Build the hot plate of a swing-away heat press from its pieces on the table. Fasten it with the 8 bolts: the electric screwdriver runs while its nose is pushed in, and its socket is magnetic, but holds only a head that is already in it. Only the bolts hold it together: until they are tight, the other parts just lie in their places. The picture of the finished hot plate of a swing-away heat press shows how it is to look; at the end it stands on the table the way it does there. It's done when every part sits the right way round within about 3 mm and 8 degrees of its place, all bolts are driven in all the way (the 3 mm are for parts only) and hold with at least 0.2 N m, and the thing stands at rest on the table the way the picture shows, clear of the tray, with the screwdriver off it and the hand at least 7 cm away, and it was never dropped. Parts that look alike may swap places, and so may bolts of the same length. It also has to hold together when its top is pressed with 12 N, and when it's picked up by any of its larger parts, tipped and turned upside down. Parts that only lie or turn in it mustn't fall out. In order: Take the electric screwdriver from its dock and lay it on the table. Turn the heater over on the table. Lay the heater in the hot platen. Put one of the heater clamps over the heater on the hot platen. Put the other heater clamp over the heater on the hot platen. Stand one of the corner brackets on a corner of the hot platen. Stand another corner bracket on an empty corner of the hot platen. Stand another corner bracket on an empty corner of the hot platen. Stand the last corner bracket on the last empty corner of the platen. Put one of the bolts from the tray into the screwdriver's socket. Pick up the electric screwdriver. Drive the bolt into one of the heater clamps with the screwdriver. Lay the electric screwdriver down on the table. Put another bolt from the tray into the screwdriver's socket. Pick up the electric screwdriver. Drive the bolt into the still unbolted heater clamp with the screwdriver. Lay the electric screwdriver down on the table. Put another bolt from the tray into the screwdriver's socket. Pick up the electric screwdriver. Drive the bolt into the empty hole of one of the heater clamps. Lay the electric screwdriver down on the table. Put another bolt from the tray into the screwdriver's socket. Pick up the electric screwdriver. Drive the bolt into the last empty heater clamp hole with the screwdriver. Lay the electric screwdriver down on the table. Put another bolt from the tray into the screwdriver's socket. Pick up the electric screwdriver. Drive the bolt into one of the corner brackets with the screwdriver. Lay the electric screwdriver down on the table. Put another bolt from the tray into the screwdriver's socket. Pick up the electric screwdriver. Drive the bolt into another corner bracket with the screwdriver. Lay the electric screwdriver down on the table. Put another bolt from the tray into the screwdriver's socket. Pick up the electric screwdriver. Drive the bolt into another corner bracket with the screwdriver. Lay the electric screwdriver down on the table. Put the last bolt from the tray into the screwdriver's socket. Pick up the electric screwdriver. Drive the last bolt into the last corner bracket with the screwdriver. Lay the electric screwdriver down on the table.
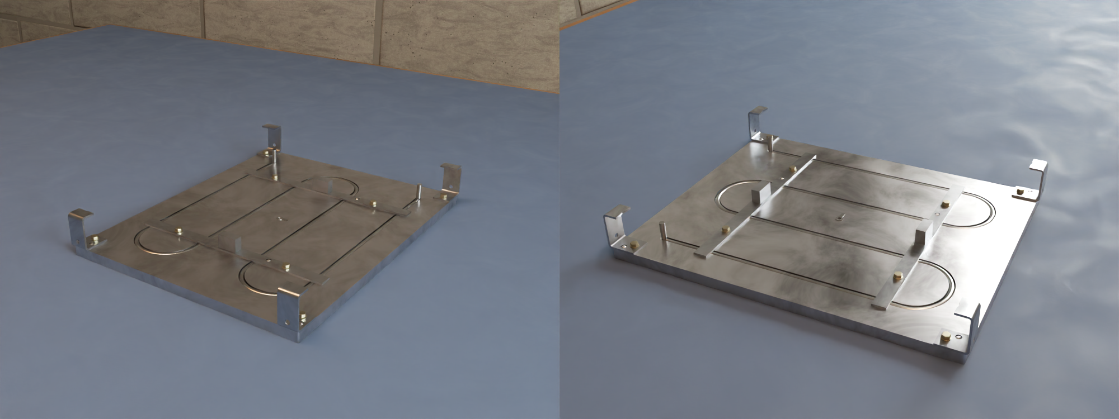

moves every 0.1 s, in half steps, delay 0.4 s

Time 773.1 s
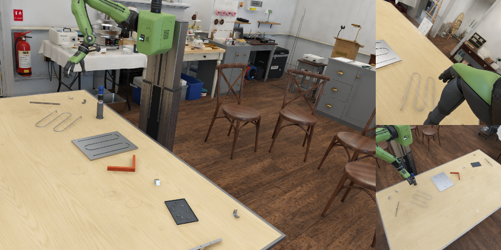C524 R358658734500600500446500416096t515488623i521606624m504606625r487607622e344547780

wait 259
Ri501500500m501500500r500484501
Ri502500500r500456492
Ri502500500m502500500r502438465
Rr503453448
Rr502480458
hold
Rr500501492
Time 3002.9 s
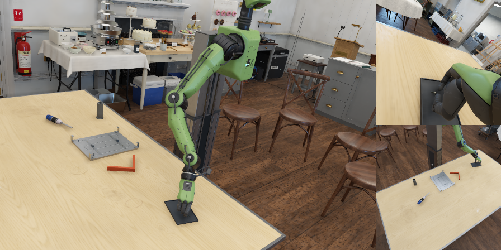C524 R532723527498600493489493401003t518534606i518560608m507543574r490540566e508632607

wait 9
R502500500500502500500
R504502499500508500500
R507504495502512498500
R509506495502512498500
R509508495502508498500
R506510499
R506508499
R502504500500498500500
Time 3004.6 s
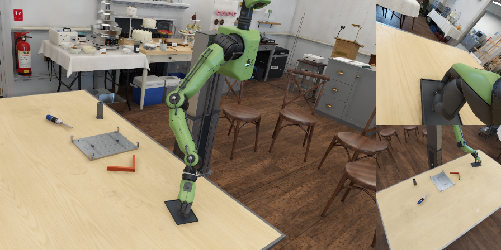C524 R532723527498600494484494401003t518534606i518560608m507543574r490540566e510633606

hold
hold
hold
hold
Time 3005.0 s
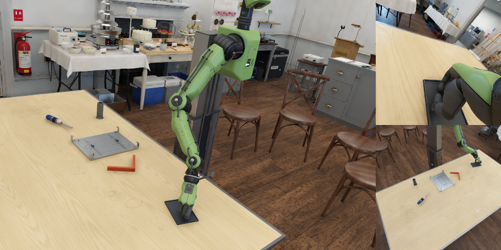C524 R534725526499600495481495402003t518534606i518560608m507543574r490540566e513635606

hold
R500502500
R500504500
R502504500
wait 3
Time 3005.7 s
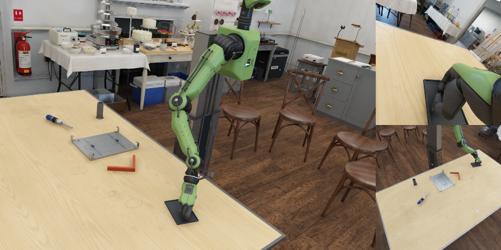C524 R534725526499600495482495402003t518534606i518560608m507543574r490540566e513635606

hold
Rt500501500i500498500
Rt500504500i501495500
hold
Ri501495500
Rt500502501i500495500
hold
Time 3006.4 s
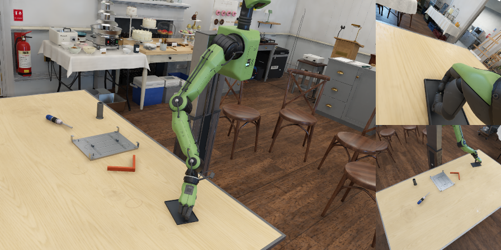C524 R534726526499600495482495402002t518534606i518559608m507543574r490540566e514635606

Rt500502500
Rt500501500
Rt500501499i500498499r500500499
Rt500503498i501496498m500500497r500500497
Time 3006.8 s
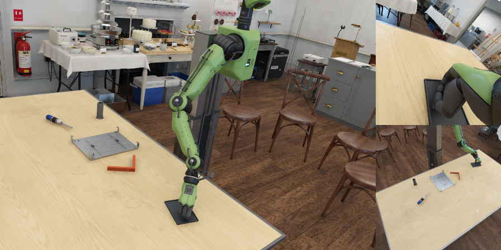C524 R534726526499600495482495402000t518538606i519552608m507543574r490540566e514635606

hold
Rm500500497r500500497
R500498500m500500497r500500497
R500494500m500500497
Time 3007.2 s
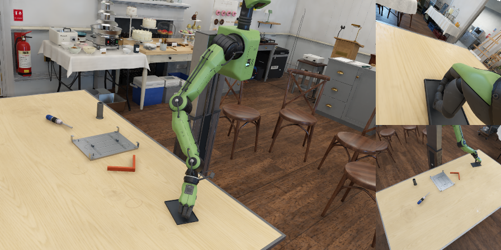C524 R534726526499600495482495402000t518539606i519552608m507543574r490540565e513635606

R500488500i500496497m500500497r500500497
R500484502m500500497r500501497
R500486502m500500497
R502488500498500500500m500501498r500501499
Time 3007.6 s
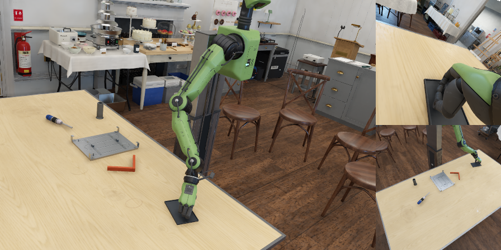C524 R534725526499600495482495402000t518539606i520551608m507544569r490540561e513635606

R500492500m500501498r500501499
hold
Rr500501499
hold
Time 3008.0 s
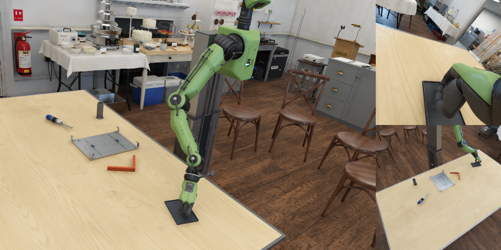C524 R534723526499600494482494402000t518538606i519551608m507544566r490541558e511634606

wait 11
Ri501496497
hold
hold
hold
hold
hold
